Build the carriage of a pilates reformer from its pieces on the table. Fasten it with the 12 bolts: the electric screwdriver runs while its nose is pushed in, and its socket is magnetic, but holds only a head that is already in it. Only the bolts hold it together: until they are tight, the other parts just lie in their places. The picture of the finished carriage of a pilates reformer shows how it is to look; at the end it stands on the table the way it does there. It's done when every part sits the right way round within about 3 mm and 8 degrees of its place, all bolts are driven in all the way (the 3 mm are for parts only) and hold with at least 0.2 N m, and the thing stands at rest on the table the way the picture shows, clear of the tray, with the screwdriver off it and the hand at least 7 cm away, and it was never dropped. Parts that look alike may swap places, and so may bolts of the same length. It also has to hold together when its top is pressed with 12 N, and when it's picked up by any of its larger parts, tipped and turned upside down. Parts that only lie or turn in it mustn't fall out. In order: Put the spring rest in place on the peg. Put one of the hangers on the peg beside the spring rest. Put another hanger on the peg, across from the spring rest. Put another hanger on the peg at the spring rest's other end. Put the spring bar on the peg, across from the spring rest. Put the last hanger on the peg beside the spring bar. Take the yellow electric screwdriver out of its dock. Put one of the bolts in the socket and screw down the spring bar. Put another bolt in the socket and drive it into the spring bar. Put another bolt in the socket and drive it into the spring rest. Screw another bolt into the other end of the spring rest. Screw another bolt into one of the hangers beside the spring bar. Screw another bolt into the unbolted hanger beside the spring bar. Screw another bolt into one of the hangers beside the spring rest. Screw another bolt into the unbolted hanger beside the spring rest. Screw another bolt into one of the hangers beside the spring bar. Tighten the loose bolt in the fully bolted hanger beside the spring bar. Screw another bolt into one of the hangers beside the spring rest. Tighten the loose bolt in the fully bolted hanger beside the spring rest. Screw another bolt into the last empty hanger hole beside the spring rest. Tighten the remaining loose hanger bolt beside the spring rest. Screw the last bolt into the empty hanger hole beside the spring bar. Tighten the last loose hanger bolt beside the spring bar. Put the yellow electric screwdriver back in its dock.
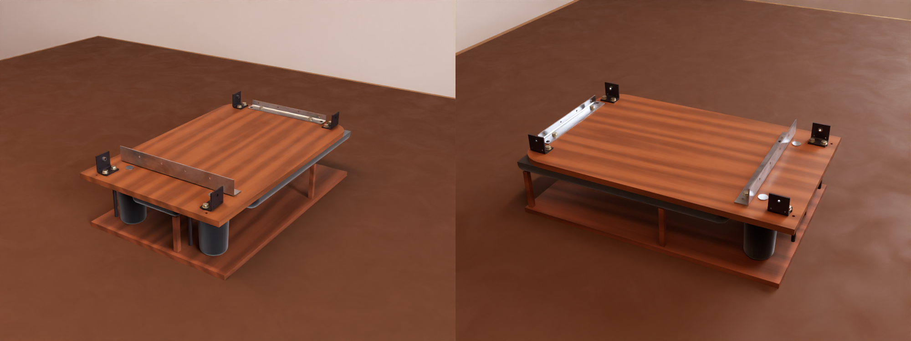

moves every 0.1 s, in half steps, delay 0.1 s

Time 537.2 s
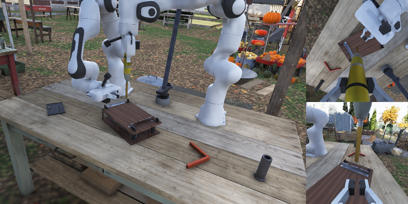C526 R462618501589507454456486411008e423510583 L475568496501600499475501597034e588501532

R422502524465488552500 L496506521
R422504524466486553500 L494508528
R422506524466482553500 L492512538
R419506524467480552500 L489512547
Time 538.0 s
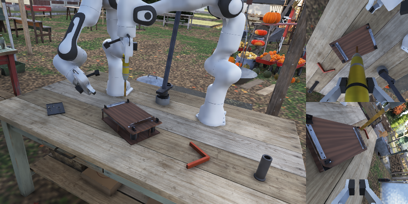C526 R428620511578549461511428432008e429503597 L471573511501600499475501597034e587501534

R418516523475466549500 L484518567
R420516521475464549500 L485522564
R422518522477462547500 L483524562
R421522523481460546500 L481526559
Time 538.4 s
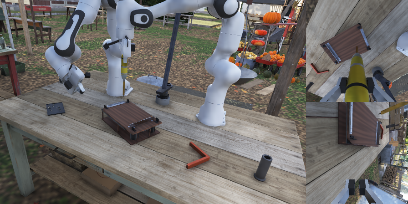C526 R411623516566567466551427455008e429503599 L468577524501600499475501597034e585501535

R420524521482456545500 L484528554
R421526520485454545500 L490536544
R422530522487452544500 L494536533
R421530520488452543500 L498534523
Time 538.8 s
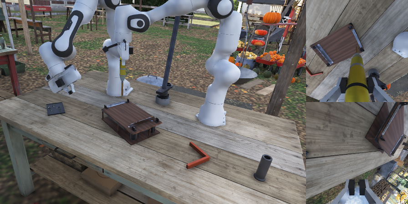C526 R393628521549584476585448490008e425504598 L464585537501600499475501597034e580503536

R424534520491450540500 L499528511
R427534521494448541500 L498522504
R431538520497444538500 L500512500
R431540517499444537500
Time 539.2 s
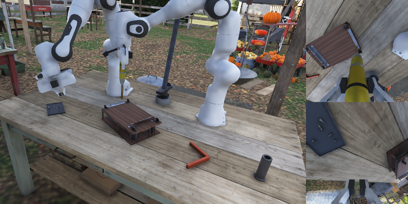C526 R378634525533593484593471523008e421505595 L464591539501600499475501597034e578503536

R436548516503442536500
R443556515505442535500e457526476
R455564511508444532500
R466566509509450527500
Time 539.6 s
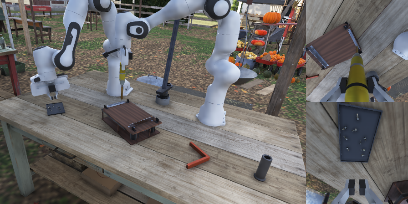C526 R365643529513599494579493561008e413510591 L464591539500600499475501597034e578503536

R483562504505466519500
R494552502502486509500
R502536499
hold
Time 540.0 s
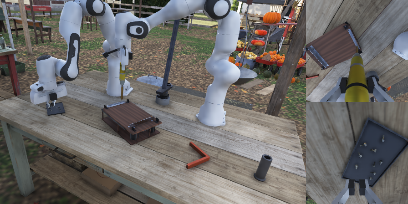C526 R360656530500600500562500579008e407516584 L464591539501600499475501597034e578503536

hold
hold
hold
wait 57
R500506500 L500502500
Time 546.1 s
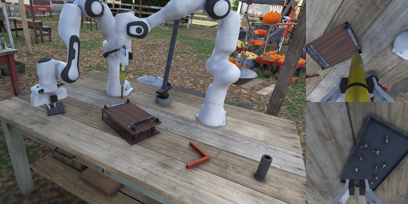C526 R360658530500600500562500578008e406517583 L464591539501600499475501597034e578503536

R500516500 L504510502
R502524499500502500500 L504514502
R500520497 L503512500
R499516498 L500508500
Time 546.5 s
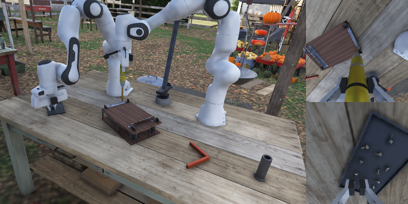C526 R360661530500600500563500578008e404519581 L464594539501600499475501597034e578503535

R500510500 L500504500
R500506500501500502492 L500502500
hold
R500502500500500500500 L500500500
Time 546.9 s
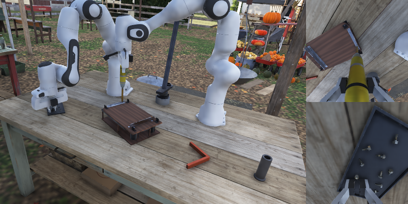C526 R360663530499600500563500578002e403521579 L464595539501600499475501597034e577503535

L500500500
hold
L500500500
L500500500
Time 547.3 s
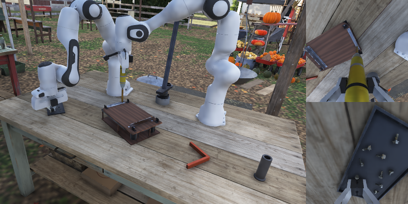C526 R360663530500600500563500578002e403521580 L464595539501600499475501597034e577503535

hold
L500500500
L500502500
hold
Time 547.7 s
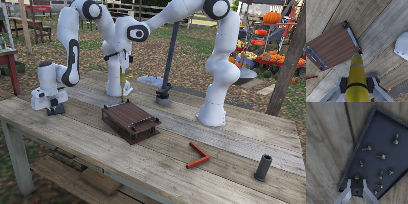C526 R360663530500600500563500578002e403521580 L464596539501600499475501597034e577503535

hold
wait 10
R500500500
R500490500 L500502500
R498478501 L500506500
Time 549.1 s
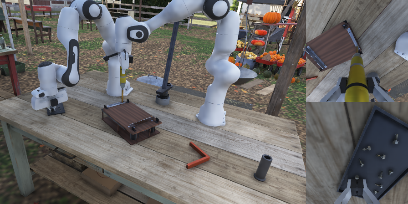C526 R360663530500600500563500578002e403521580 L464596539501600499475501597034e577503535

R499466498500508500500 L500508500
R502462499500518500500 L500508500
R503462495500536500500 L500510500
R502466493499554498500 L500510500
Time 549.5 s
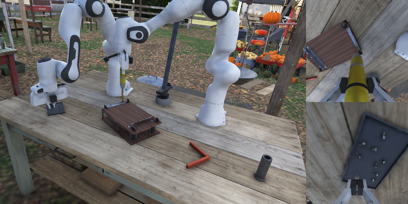C526 R360656529499600500570500572002e407517582 L464597539501600499475501597034e576504535

R504470486500566497500 L500510500
R506470485500568497500
R509472482500566497500 L500510500
R509476482499566496500 L500510500
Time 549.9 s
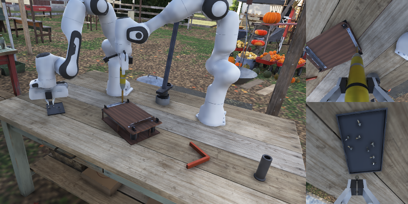C526 R361649527501600499595499530002e412513584 L464598539501600499475501597034e576504535

R512478480499566493500 L501512502
R512478480501566492500
R514478479500564490500 L503510500
R515478477500564487500
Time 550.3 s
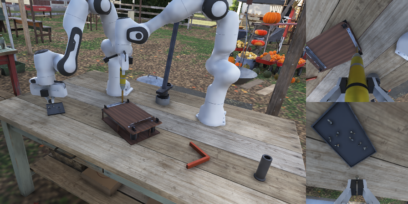C526 R364645523506600497598494481002e416512584 L464598539501600499475502597034e576504535

R518480478501564486500 L502510499
R519480479502564483500
R523480481501564482500
R526478484501562479500
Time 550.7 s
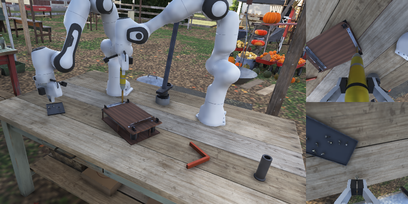C526 R368640518514599493576484437002e418511584 L464598539501600499475501597034e576504535

R531480488504560476500
R532480489506558472500
R535480492505554468500
R539482497505552465500
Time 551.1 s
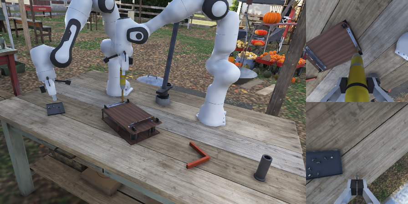C526 R376635515530594485532476409002e420509587 L464598539501600499475501597034e576504535

R544482500505548462500
R547480501506544459500
R549480504503540456500
R555482507504536453500
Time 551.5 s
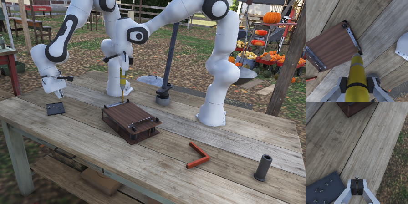C526 R384632515546586477497476403002e421507589 L464598539501600499475501597034e576504535

R558480512502530452500
R559480516501524450500
R562482519500518449500
R563484521498514447500
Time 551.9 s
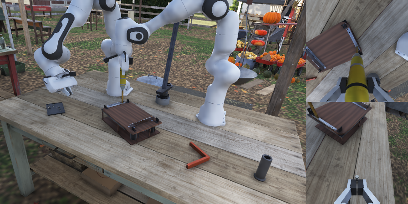C526 R397628518567567466468484406002e421506592 L464598539501600499475501597034e576504535

R564486518494512448500
R564486518491508448500
R564488515488504448500
R561488512485502450500
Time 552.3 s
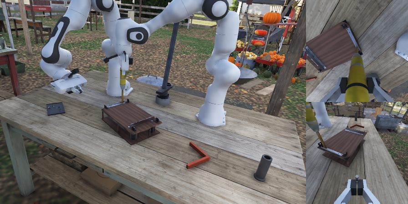C526 R410625522583537458457495410002e419507592 L464598539501600499475501597034e576504535

R553490506484500454500
R544492500483500460500
R533498496487500472500 L500502500500496500500
R526500494492500483500 L500498500500490500500
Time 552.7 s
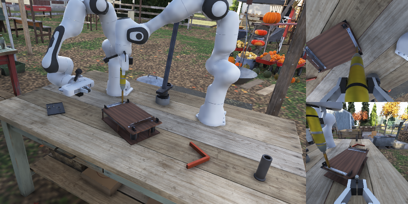C526 R421623522589506455455500411002e412512587 L464598539501600499475501597034e576504535

R516500495495500491500 L500498500
L502500499500496500500
hold
hold
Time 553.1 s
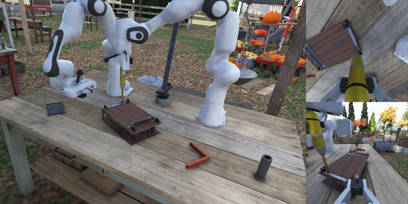C526 R423623522589500455455500411002e409515584 L464598539501600499470501596034e576504535

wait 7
R500500500500502500500
hold
hold
hold
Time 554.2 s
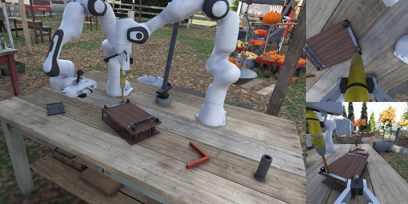C526 R423623522589500454454500411002e409514584 L464598539501600499470501595034e576504535

L500496500
L501486502
L501478502
L501480502
L500492500
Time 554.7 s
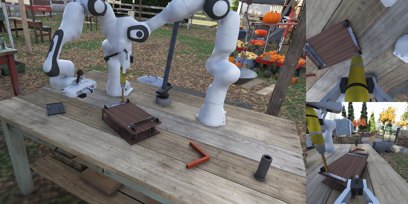C526 R423623522589500454454500411002e409514584 L465595539501600499470501595034e577503535

hold
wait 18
R511500494 L500486500
R527500486 L499472498
R550500475 L500452490
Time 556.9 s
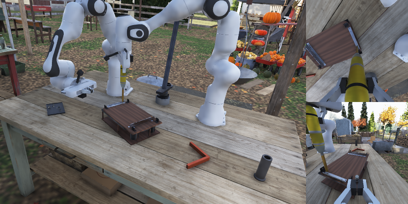C526 R425623521589500454454500411002e410514584 L465594539501600499470501595034e578503536

R566500467 L502438477500502500500
R583500459 L508434452
R593500453 L515440429500502500500
R593498453 L521452411500502500500
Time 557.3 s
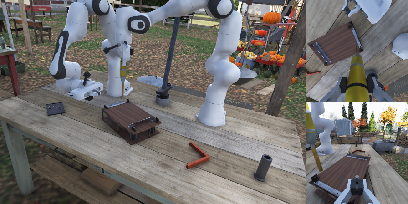C526 R440623513589499455455499411002e416514580 L466581532501600499471501596034e583502535

R587498458 L523460407500504500500
R579498461 L523466404
R575500462 L521470406500502500500
R566500464 L519470412
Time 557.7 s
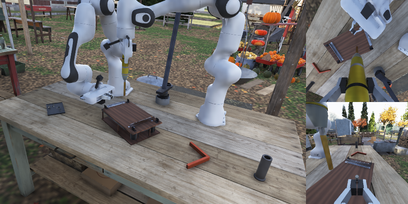C526 R456622505589499455455499411002e421514577 L470574515501600499474501597034e587501534

R557502469 L515472423500502500500
R548502474 L513478440
R542500476 L510484461
R535500480 L505490481
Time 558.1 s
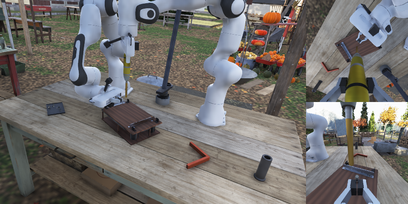C526 R469623499589499455455500411002e425515574 L474569499501600500475500597034e588501532

R529500485 L502494493
R518500491
hold
hold
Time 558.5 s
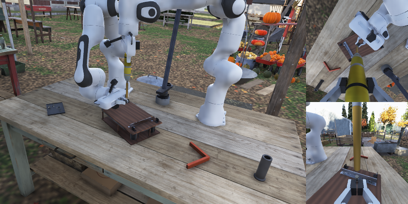C526 R475623495589499454454499411002e427515572 L475568496501600499475501597034e588501532

hold
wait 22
R500500500500500500509
R503496500
R506488498
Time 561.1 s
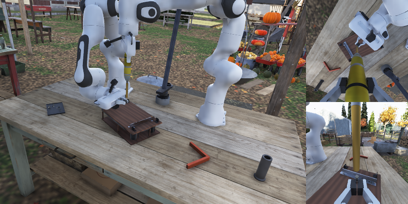C526 R475623495589500454454500411002e427515572 L475568496501600499475501597034e588501532

R506484498500500500509
R503486500500500500509
R500490500500500500509
R500492500
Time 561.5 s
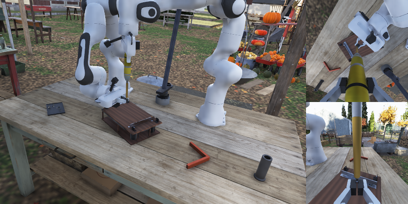C526 R476620495589500454454500411002e428513574 L475568496501600499475501597034e588501532

R500492500500500500509
R502490499
R502492499500500500509
hold
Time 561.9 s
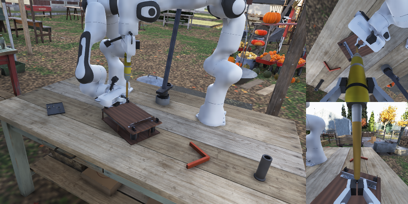C526 R476619495589500454454500411003e428513575 L475567496501600499475501597034e588501532

hold
R500498500
hold
R500498500500500500490
R497500500
R496504501
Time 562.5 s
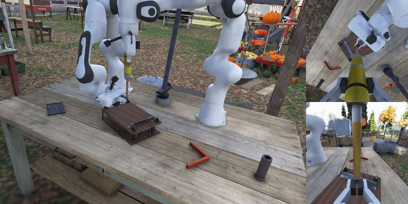C526 R476618495589500454454500411003e429513576 L475567496501600499475501597034e588501532

R494504502
R497502503
R498498501
R500496500 L500498500499500498500
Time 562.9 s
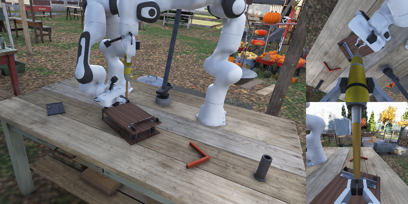C526 R475619495589500454454500411002e428513575 L475568496500600499475501597034e589501532

R500494500
R500492500
R500490500
R500488500
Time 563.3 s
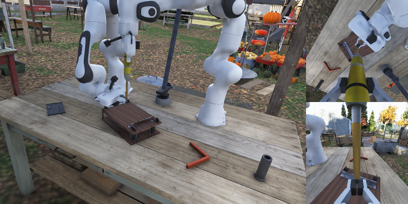C526 R475618496589500454454500411002e429512576 L475567496501600499475501597034e588501532

R500490500
hold
hold
hold
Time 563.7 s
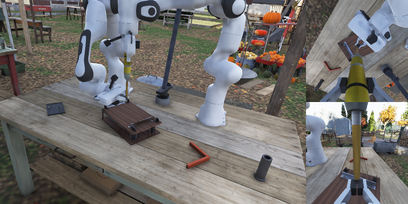C526 R475617496589500454454500411001e429512577 L475567496501600499475501597034e588501532

R500498500
R500502500
hold
hold
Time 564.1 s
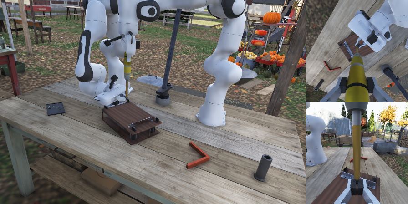C526 R475618495589500454454500411001e429512576 L475567496501600499475501597034e588501532

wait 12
R500500500
R500502500499498498514
R500502500499498498508
R500500500500500500500
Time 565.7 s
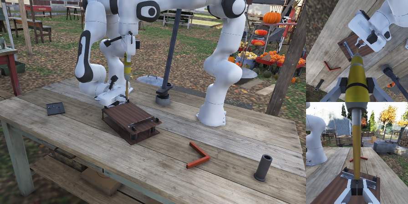C526 R475618495589500455455500411001e429512576 L475567496501600499475501597034e588501532

hold
hold
R494500505
R485500510
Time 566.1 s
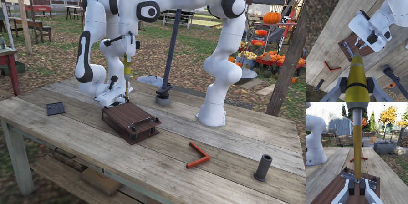C526 R475618495589500455455500411009e429512576 L475568496501600499475502597034e588501532

R476504512
R470510514
R479512512
R489506506
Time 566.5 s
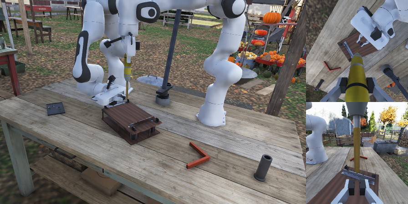C526 R471619498589500454454500411009e427512577 L475568496501600499475501597034e588501532

hold
hold
hold
hold
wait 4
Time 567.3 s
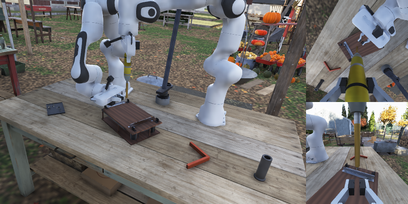C526 R469620498589500455455500411009e426513576 L475568496501600499475501597034e588501532

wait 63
R498500501
R486500509503500503500
R471502515505500509500
R455506521512500524500
R445510527517500537500
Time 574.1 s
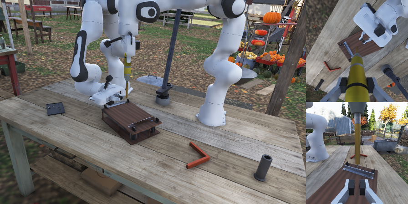C526 R466620500589503454454500411009e426511578 L475568496501600499475501597034e588501532

R433508531521498548500 L497500505
R422510534520498550500 L490504510
R415510535519498552500 L485508517
R414514536519496552500 L481508521
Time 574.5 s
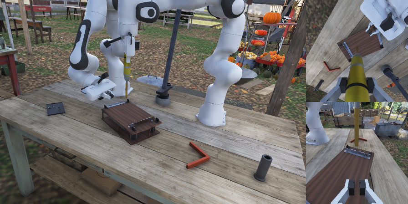C526 R452622506583536457455498411009e432504591 L474569497501600499475501597034e588501532

R411516536517494550500 L477512529
R411518536513492548500 L471516534
R411518536512490547500 L464520542
R410518535512488547500 L460518546
